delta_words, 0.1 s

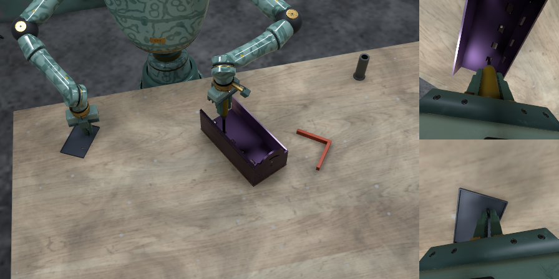R -507 1606 1202, 0 100 0, 98 0 22, 7. L 6 1457 1182, 0 100 -1, -72 -1 -70, 30. Base. Camera 1621, -2 81 58, 100 3 0

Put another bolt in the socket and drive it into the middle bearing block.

R up 1 near 1 tipaway 0 open 1 L right 1 down 5 close 30
